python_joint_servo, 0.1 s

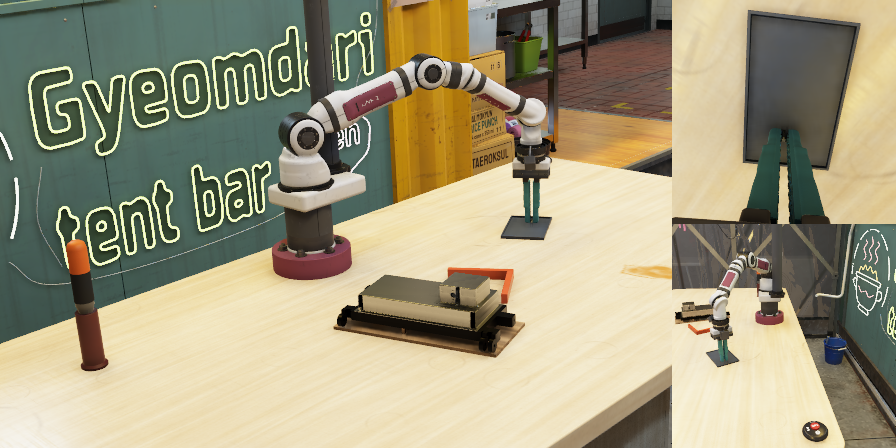R joints -67 66 57 -18 67 -71, 207 497 16, 0 0 -100, -87 -49 0, 6. Camera 1545 -1274 748, -72 63 -31, 67 74 -7
arm.servo_j([-1.176, 1.149, 0.992, -0.318, 1.169, -1.233])
arm.gripper.move(0.006)

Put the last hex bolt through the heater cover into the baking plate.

arm.servo_j([-1.176, 1.143, 0.993, -0.320, 1.176, -1.383])
arm.gripper.move(0.004)
